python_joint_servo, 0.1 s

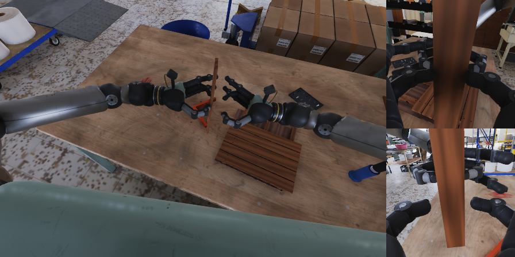R joints 63 60 -95 110 4 39 151, 473 -32 271, 2 100 0, 100 -2 0, 48, tips 0 -34 129, 23 99 132, 0 32 131, -23 99 132. L joints 56 57 -81 112 -5 34 150, 474 3 289, 2 -100 0, -100 -2 0, 34, tips 0 26 129, 23 -78 145, 0 -26 131, -23 -78 145. Torso joints 745. Base. Camera 123 13 696, 51 7 -86, 14 -99 0
right.servo_j([1.098, 1.050, -1.651, 1.918, 0.070, 0.683, 2.641])
right.gripper.move(0.048)
right.move_thumb(0.000, -0.034, 0.129)
right.move_index(0.023, 0.099, 0.132)
right.move_middle(0.000, 0.032, 0.131)
right.move_ring(-0.023, 0.099, 0.132)
left.servo_j([0.970, 0.988, -1.416, 1.953, -0.091, 0.589, 2.615])
left.gripper.move(0.034)
left.move_thumb(0.000, 0.026, 0.129)
left.move_index(0.023, -0.078, 0.145)
left.move_middle(0.000, -0.026, 0.131)
left.move_ring(-0.023, -0.078, 0.145)
torso.move(0.745)
base.move(0.000, 0.000, 0.000)

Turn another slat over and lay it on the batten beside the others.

right.servo_j([1.096, 1.053, -1.651, 1.915, 0.073, 0.689, 2.641])
right.move_index(0.023, 0.103, 0.129)
right.move_ring(-0.023, 0.103, 0.128)
left.servo_j([0.971, 0.983, -1.416, 1.953, -0.093, 0.583, 2.616])
left.gripper.move(0.019)
left.move_thumb(0.000, 0.011, 0.119)
left.move_index(0.023, -0.078, 0.144)
left.move_middle(0.000, -0.001, 0.119)
base.move(0.002, 0.025, 0.063)
